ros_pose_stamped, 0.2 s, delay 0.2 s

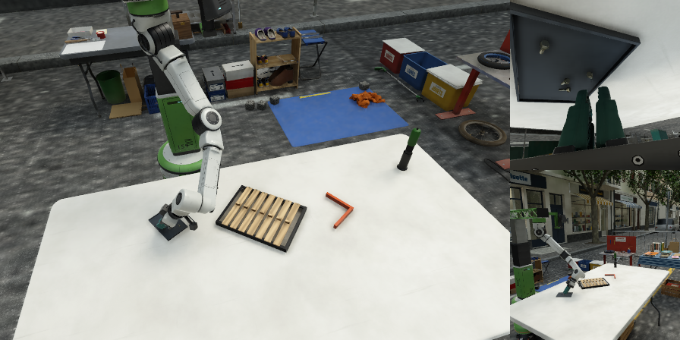R 772 -118 40, -30 -57 -77, 89 -45 0, 10. Base. Camera 1609 83 1032, -71 16 -68, 24 97 -3
pose: {position: {x: 0.7717, y: -0.1182, z: 0.0404}, orientation: {x: 0.801, y: 0.492, z: -0.293, w: 0.177}}
gripper: {position: 0.0101}
base: {forward: 0.0000, left: 0.0000, turn_left: 0.000}

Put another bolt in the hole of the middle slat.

pose: {position: {x: 0.7720, y: -0.1175, z: 0.0343}, orientation: {x: 0.801, y: 0.493, z: -0.290, w: 0.177}}
base: {forward: 0.0001, left: 0.0000, turn_left: 0.000}
